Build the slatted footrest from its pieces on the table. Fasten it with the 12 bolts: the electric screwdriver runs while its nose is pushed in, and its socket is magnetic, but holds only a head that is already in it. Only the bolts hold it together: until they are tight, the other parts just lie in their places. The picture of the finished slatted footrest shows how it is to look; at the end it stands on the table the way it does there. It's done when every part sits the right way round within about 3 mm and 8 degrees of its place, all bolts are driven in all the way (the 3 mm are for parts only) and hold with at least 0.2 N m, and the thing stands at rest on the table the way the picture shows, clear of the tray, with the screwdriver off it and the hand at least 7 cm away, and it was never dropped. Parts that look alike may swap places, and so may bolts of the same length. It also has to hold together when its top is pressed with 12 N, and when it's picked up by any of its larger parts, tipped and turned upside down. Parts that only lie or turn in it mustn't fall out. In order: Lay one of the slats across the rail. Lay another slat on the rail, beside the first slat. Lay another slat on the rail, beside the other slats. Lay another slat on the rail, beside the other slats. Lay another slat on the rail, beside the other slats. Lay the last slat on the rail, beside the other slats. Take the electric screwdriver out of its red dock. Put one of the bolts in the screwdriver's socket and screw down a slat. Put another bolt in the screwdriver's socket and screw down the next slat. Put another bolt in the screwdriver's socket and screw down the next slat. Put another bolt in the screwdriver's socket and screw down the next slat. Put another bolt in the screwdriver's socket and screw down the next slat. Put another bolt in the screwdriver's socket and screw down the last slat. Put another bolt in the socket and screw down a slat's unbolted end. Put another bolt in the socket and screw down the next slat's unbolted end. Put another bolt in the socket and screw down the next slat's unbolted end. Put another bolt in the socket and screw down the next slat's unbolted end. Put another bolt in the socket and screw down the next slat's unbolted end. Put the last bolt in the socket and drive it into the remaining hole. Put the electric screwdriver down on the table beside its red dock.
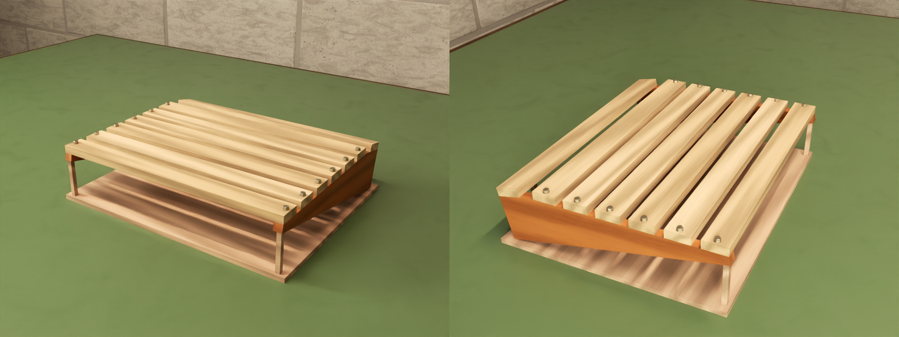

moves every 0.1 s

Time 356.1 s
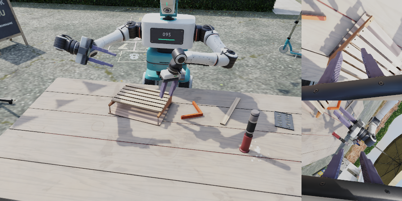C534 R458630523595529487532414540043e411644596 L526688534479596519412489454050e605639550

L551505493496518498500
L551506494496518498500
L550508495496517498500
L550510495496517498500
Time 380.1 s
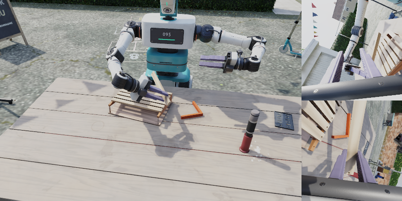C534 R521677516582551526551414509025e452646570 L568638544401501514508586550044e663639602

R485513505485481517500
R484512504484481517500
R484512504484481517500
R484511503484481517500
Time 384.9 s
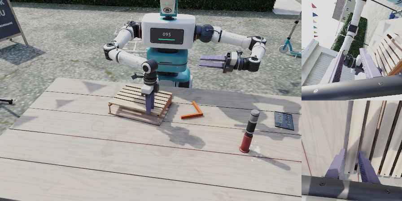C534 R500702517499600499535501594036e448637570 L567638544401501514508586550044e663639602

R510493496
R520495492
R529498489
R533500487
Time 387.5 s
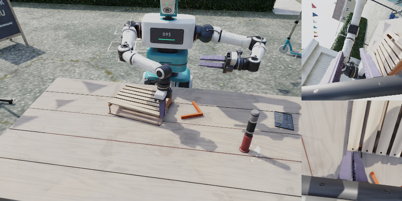C534 R517705511499600499535501594005e468638567 L567638544401501514508586550044e663639602

R502487499
R501492500
hold
R501500500
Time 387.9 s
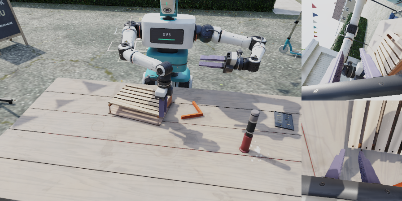C534 R517702511499600499535501594036e469636567 L567638544401501514508586550044e663639602

hold
hold
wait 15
R500499500500500500505
R497497501
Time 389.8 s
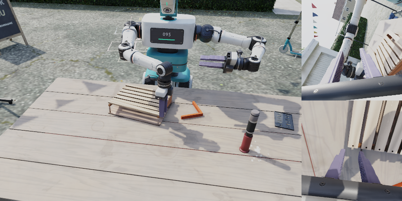C534 R517702511499600499535501594036e469636567 L568638544401501514508586550044e663639602

R494494503
R486495506
R477497508500500499497
R468499512
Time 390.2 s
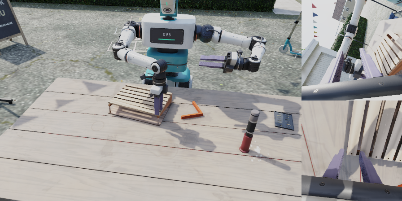C534 R510700514500600499535501594041e460636567 L568638544401501514508586550044e663639602

R461500515e457507510
R457500517
R455501518
R455501518
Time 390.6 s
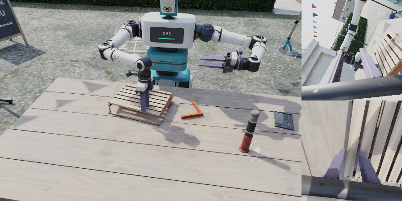C534 R491700521500600498535502594038e441638573 L568638544401501514508586550044e663638602

R456500518
R456500518
R456501518
R455500518
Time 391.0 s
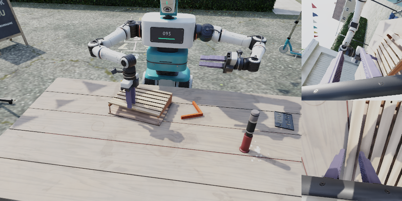C534 R474700528500600498535502594038e424638583 L568638544401501514508586550044e663638602

R456500518501500501503
R460501515
R467503512
R477504509500500500496
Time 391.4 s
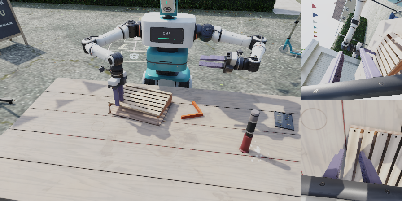C534 R456700534500600499535501594041e412638594 L568638544401501514508586550044e663638602

R486505506
R493503502
R498502501501500500505
R500500500501500500515
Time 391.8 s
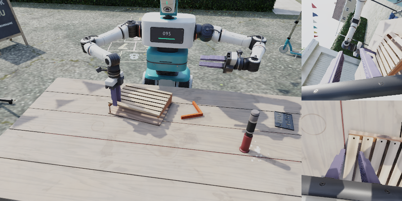C534 R453702536500600499535501594036e410639597 L568638544401501514508586550044e663638602

R500500500
hold
hold
R500500500500500500485
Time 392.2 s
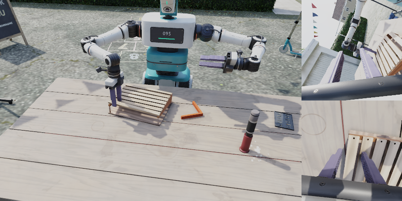C534 R453702536500600499535501594051e410639596 L567638544401501514508586550044e663638602

hold
hold
hold
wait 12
R500500498
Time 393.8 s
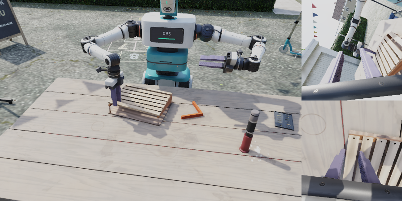C534 R453702536500600499535501594036e410639596 L568638544401501514508586550044e663638602

R499501497
R500501500499500501500
R502500506
R503500507500501500500 L500500500
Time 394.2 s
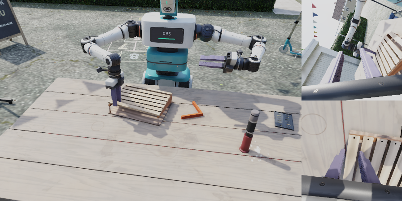C534 R453702536499600498535502594036e410639597 L568638544401501514508586550044e663638602

hold
R499500496
R497500490
R497500491
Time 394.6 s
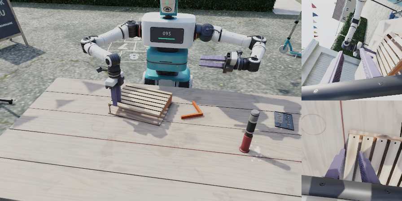C534 R453702535499600499535501594036e410639596 L567638544401501514508586550044e663638602

R498500496
R500499501
R501499503
R501500503
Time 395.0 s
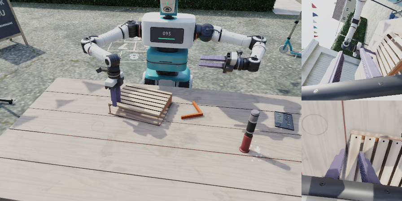C534 R452702534499600499535501594036e410639596 L567638544401501514508586550044e663638602

hold
hold
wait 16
R500499500500500500508
R500496500
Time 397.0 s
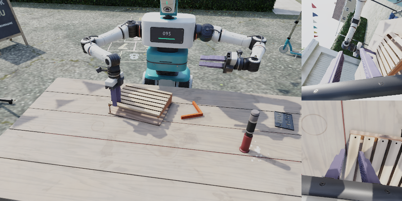C534 R452702535499600499535501594036e410639596 L567638544401501514508586550044e663638602

R500490500
R500481500
R500474500
R500472500
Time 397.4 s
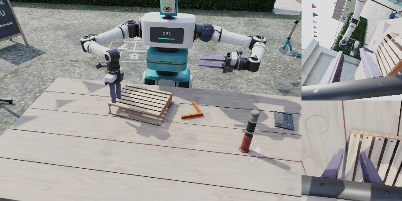C534 R452694535499600498535502594044e410636596 L567638544401501514508586550044e663638602

R500474500
R500481500
R500489499
R500496500
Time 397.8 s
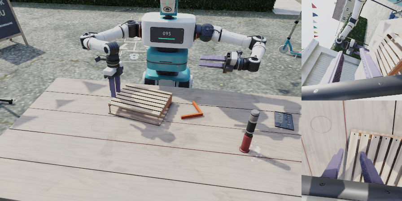C534 R452686535499600499535502594044e411632595 L568638544401501514508586550044e663638602

hold
hold
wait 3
B497500497
R496500502 L496500499500501500500 B488500487
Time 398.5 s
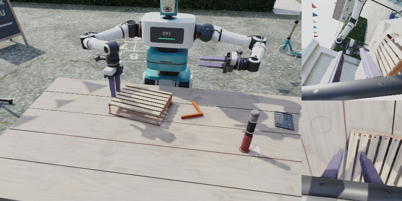C534 R452686535499600499536501593044e410632595 L567638544401501515508586550044e663638602

R488500509500503500500 L489500497500503500500 B475501471
R480499517500505500500 L480499497500505500500 B461502456
R477499520499506500500 L476499497500506500500 B450502444
R479499520499506500500 L477499499500505500500 B443503436
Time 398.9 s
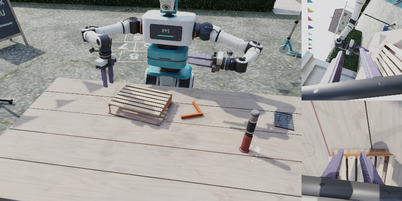C534 R436686567499600499552502585044e404632633 L550639554406501533518586548044e654645593

R483500518500505500500 L481499500500504500500 B440504432
R490500512 L488500500499503500500 B440504432
R497499505 B444503436
R502500498 L502500499500499500500e504494502 B451503444
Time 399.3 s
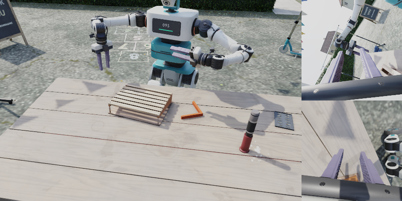C534 R424686620499600499571502570044e409633691 L532638579417501556529586541044e641649591

R506500490500498500500 L509500497501497500500 B461502455
R510501482501496500500 L516501495500496500500 B473501469
R513501475501495500500 L521501494500494500500 B487500485
R515501471501494500500 L525501493500493500500 B492500502
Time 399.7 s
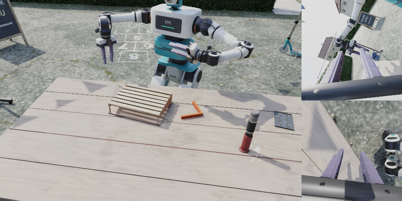C534 R427686637499600499575502566044e418633708 L533638591420501560531586539044e645644597

R517500468500493500500 L527501494500493500500 B485500519
R519499469500492500500 L530499497500493500500 B470499536
R522498472499493501500 L532498500500493500500 B456498550
R522498475499493501500 L529499502500494500500 B446497559
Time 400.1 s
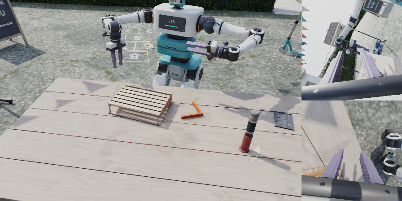C534 R450686621499600500560501580044e428633691 L563638598409501541522586546044e671631627

R518499480499494500500 L522500502500495500500 B442497564
R513500487499496500500 L515500502500497500500 B441496566
R507500493 L507500502500498500500 B445496562
R499500500 L498500501500500500500 B453497554
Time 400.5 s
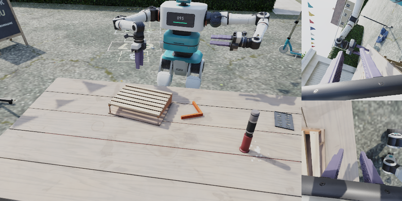C534 R482686620499600499539501592044e448632684 L597638623402501519511586550044e695621681

R490501506500502500500 L490500497500503500500 B464499541
R482502510500505500500 L483501493500505500500 B478500526
R476501514500506499500 L477501492500506500500 B493500512
R476501514500505499500 L478500492500505500500 B509500511
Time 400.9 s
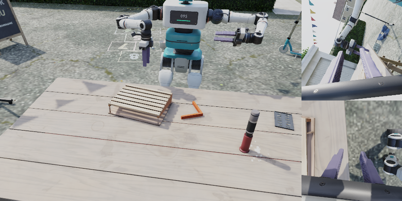C534 R491685629499600498534502594044e450633689 L606638639401501514508586550044e701630697

L488500495 B524500523
R506501495501499500500 L505501500501499500500 B537501540
R519501487501496500500 L517502504501496500500 B548502554
R522500486501494501500 L519501507500494500500 B555504563
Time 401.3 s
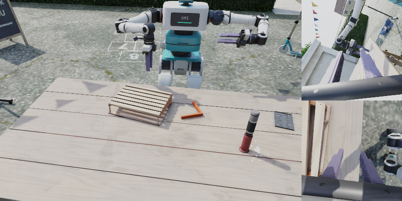C534 R498686611500600498527502596044e455633662 L612638630400501506504586551044e703629697

R519500489500495501500 L515500508500495500500 B558504567
R514500493500497500500 L510500506e500489512 B557504566
R505500498e503496498 L503500503500500500500 B552503560
R496500502500501500500 L497500498500501500500e501508496 B544502550
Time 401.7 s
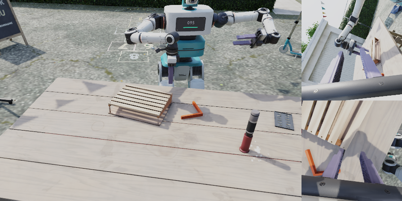C534 R530686571500600499501501600044e476632613 L635638620402501480491586550044e705622705

R487499505499503500500 L492500494500503500500 B532501537
R479500507499505500500 L487500490500505500500 B518501521
R473498508499506499500 L483499487499506500500 B508500503
R467499510500507499500 L479498485499507500500 B512500485
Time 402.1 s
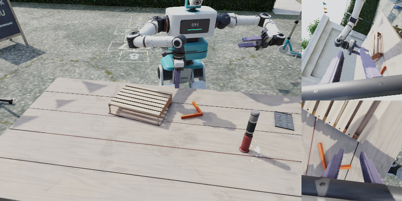C534 R537686559500600498498502600044e476632600 L640639609403501477489586550044e708632698

R463500509500508500500 L476499482500508499500 B526499468
R465503508501508500500 L477501479501507500500 B542498453
R470503510501507500500 L479501482501506500500 B553497443
R477501511501506500500 L482500489500505500500 B558497438
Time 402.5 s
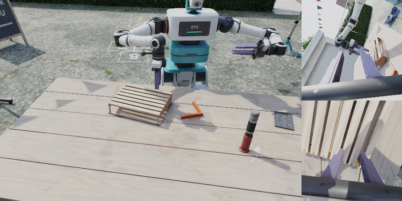C534 R507686554500600498522502597044e455633607 L620638579400501501502586551044e705645649

R486500509501504500500 L488500494500504500500 B557497438
R494500505 L495501498 B552497443
R502499499500499500500 L501500502500499500500 B542498453
R509499493500497500500 L509500505500496500500 B528499468
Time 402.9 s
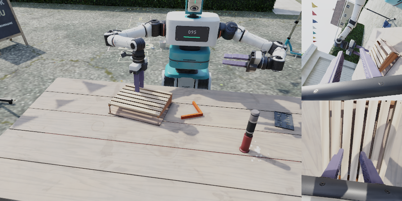C534 R483686547500600499542501591044e442633608 L598639548402501522513586550044e695647600

R518499487500495501500 L518499507499494500500 B512500485
R523498484500494501500 L523499508499493500500
R522498485500494501500 L521499508500494500500
R514500489499496500500 L514500505500496500500
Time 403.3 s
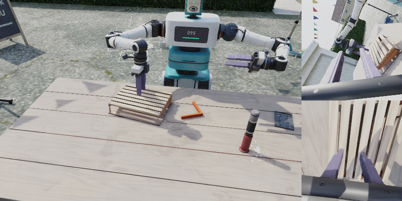C534 R487685540499600499538501593044e447633599 L602638547401502517510586550044e700640604

R506501494
R502500498 L502499501
R501500499500500500500
hold
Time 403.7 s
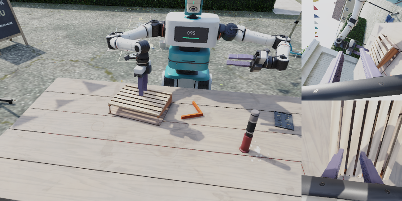C534 R490686538499600499535501594044e448633598 L605638548401502514509586550044e701638606

R500500500
hold
R500500500
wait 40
L500500500500500500540
L501502497501499500500
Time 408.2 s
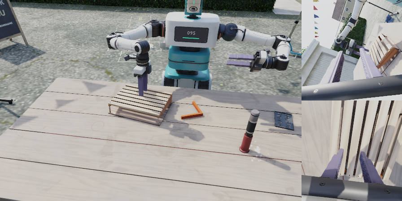C534 R490686538499600499535501594044e448633598 L605638548401502515509586550044e701638606

L503504492503498501500
L506509483507495502500
L509514474511492502500
L512519465515490503500
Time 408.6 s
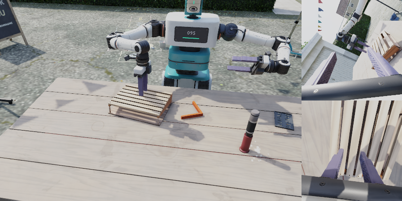C534 R490686538499600499535501594044e448633598 L608642541400498507503581559084e700640605

L514522459517488503500
L515524457518487503500
L515524456518487504500
L515525456518487504500
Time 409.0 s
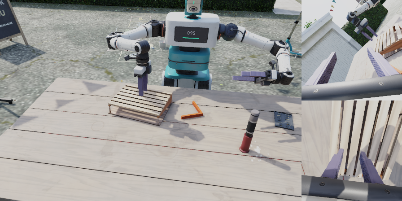C534 R490686538499600499535501594044e448633598 L614652522401493488487562577084e698646602

L515525456518487503500
L516525456519487503500
L516526456519487503500
L516527457518486503500e492508489
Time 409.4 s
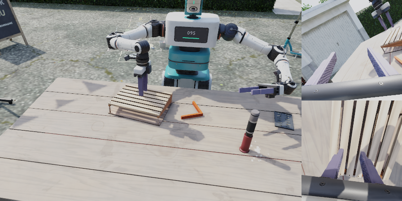C534 R490686538499600499535501594044e448633598 L621663503405494468469537587084e694653597

L516526457518486503500
L517527457518486503500
L517527457518487503500
L513525461516488503500
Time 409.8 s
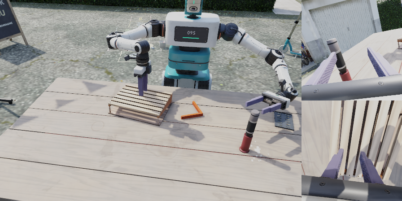C534 R490686538499600499535502594044e448633598 L628675485413501450450511586084e689656591

L508522466513490502500
L501518476508493501500
L496511485
L496506494501499500500
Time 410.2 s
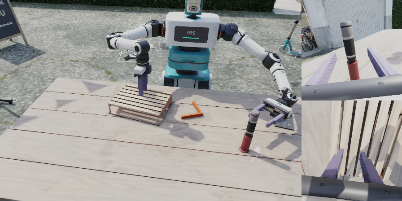C534 R490686538499600499535501594044e448633598 L630682474419506442442499581084e683659585

L499502498
hold
hold
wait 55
L498500499500500500478
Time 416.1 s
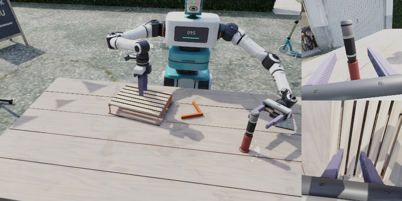C534 R490686538499600499535501594044e448633598 L629683473419506442442499581084e683659585

L495502496
L490504491
L485506486
L483506484
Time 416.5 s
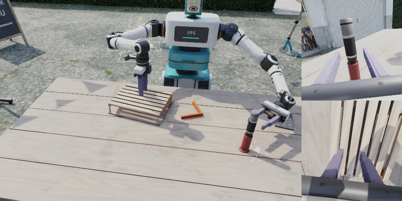C534 R490686538499600499535501594044e448633598 L626684471419506442442499581062e679661581

L484504485
L485503488
L485501489
L487501490
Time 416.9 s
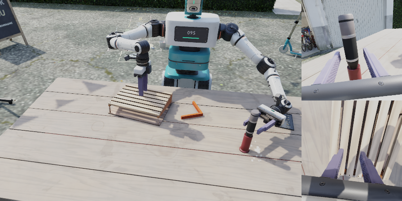C534 R490686538499600499535501594044e448633598 L619686465419506442442499581062e672662575

L489500492
L493500495
L497499497
hold
